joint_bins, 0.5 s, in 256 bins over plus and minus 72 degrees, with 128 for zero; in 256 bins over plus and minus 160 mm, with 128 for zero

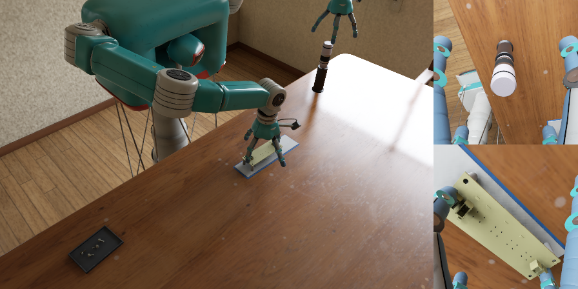R joints 92 13 -91 76 -87 71 -6, 434 42 42, 0 1 -100, -8 -100 -1, 117, tips 0 -66 124, 85 0 118, 0 64 125, -75 0 122. L joints 58 113 -54 110 -70 86 44, 339 523 245, 0 0 -100, 87 49 0, 126, tips 0 72 123, 73 0 123, 0 -73 123, -73 0 123. Torso joints 392. Base. Camera 917 -643 816, -52 52 -67, 70 71 1

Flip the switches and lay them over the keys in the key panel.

128 128 128 127 128 128 128 255 128 83 110 144 128 113 128 181 109 104 128 110 128 128 128 128 128 128 128 255 128 128 128 128 128 128 128 128 128 128 128 128 128 128 128 128
